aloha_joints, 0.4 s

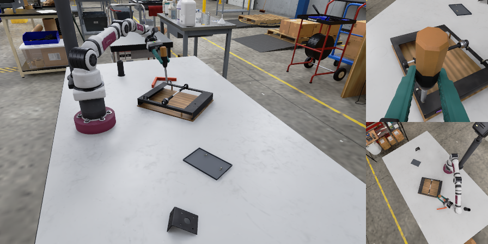R joints -54 72 36 -105 145 -107, 389 259 173, 23 -84 -48, -97 -24 -5, 30. Camera 53 -998 575, 29 81 -52, 94 -33 1
[-0.950, 1.264, 0.630, -1.830, 2.530, -1.868, 0.38]

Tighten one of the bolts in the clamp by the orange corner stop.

[-0.951, 1.278, 0.616, -1.829, 2.530, -1.866, 0.02]
